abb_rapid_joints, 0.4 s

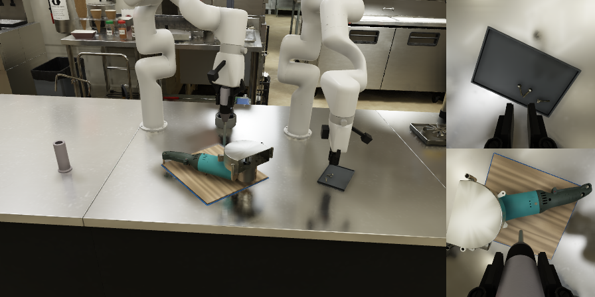R joints 39 -3 11 115 -11 67 85, 385 9 270, 17 -9 -98, -50 -87 -1, 38. L joints 22 -2 -30 144 -7 44 82, 421 397 87, -11 6 -99, 99 -9 -11, 15. Camera 1468 48 674, -88 -3 -48, -5 100 3
T_ROB_R: MoveAbsJ [39.3,-3.3,11.5,114.6,-11.2,66.7,84.9], vmax, fine, tool0;
T_ROB_R: g_MoveTo 37.5;
T_ROB_L: MoveAbsJ [21.7,-1.9,-30.3,143.6,-7.3,43.9,81.7], vmax, fine, tool0;
T_ROB_L: g_MoveTo 15.2;

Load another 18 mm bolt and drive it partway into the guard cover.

T_ROB_R: MoveAbsJ [39.4,-3.3,11.5,114.5,-11.1,66.9,84.9], vmax, fine, tool0;
T_ROB_R: g_MoveTo 0.0;
T_ROB_L: MoveAbsJ [19.3,-4.0,-30.1,150.3,-17.0,34.2,98.2], vmax, fine, tool0;
